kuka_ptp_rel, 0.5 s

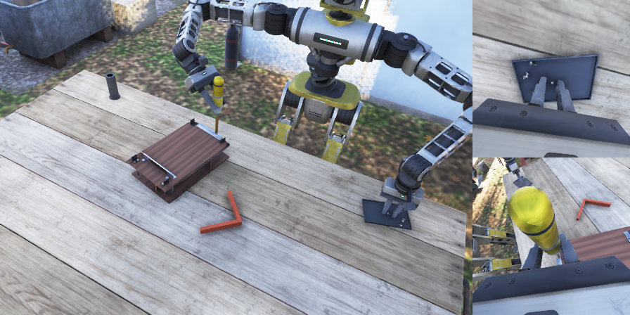R joints 85 84 -91 107 133 -57 -67, 414 -265 224, 20 74 -65, 97 -26 0, 33. L joints 71 69 -98 97 -101 65 31, 399 375 19, 0 0 -100, 0 -100 0, 21. Torso joints 401. Base. Camera 1273 182 921, -66 -28 -70, -44 90 6

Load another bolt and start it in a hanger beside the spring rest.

R: GRIP(23.7)
L: PTP_REL {A1 0.80, A2 0.53, A3 0.69, A4 0.17, A5 0.64, A6 1.39, A7 -17.21}
L: GRIP(16.5)
